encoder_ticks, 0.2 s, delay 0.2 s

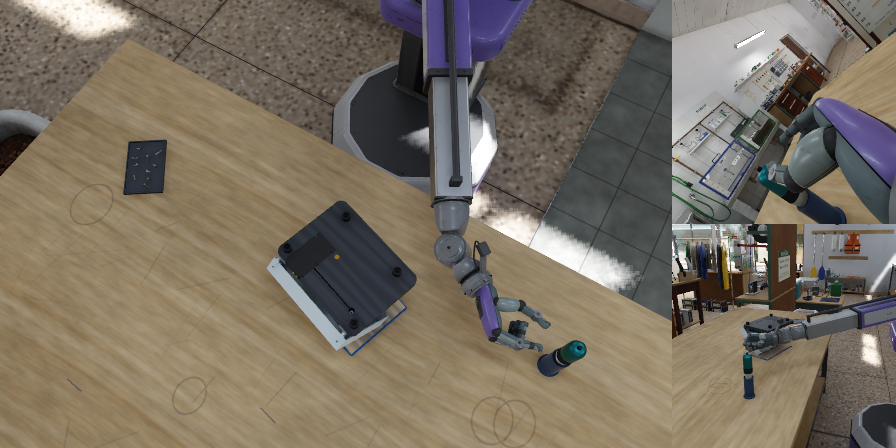R joints -31 81 246 112 -34 -24, 745 581 194, -16 99 5, 99 15 4, 14, tips 15 25 122, 16 71 122, 7 36 87, -9 31 78, -18 32 70. Torso joints 545. Base. Camera 1144 405 1300, -33 -22 -92, -52 85 -2
1699,2965,246,3319,1664,1780,14,15,25,122,16,71,122,7,36,87,-9,31,78,-18,32,70,545,0,0,2048

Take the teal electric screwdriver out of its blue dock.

1665,2943,263,3428,1656,1717,14,15,25,122,16,71,122,7,36,87,-9,31,78,-18,33,70,545,0,0,2048
